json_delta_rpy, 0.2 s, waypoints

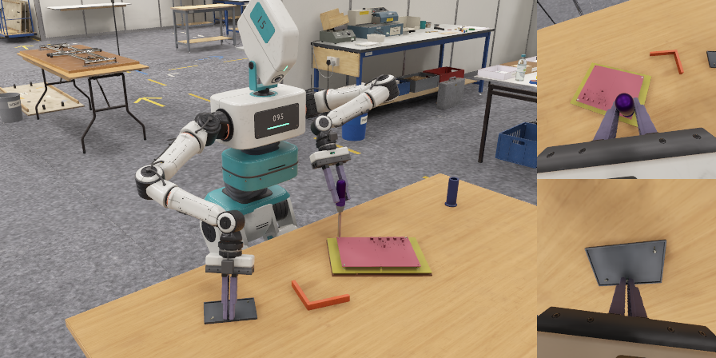R 512 -487 18, 24 -25 -94, 72 69 0, 6. L 425 42 184, 55 -15 -82, -26 -97 0, 32. Base. Camera 1537 -1153 925, -72 57 -38, 63 78 -2

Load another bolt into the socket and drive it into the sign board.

{"right": {"position": {"x": -7.3, "y": 4.5, "z": 2.0}, "rotation": {"roll": 0.0, "pitch": 0.2, "yaw": 0.0}, "grip": 0.00}, "left": {"rotation": {"roll": -0.1, "pitch": 0.2, "yaw": 0.0}, "grip": 0.00}}
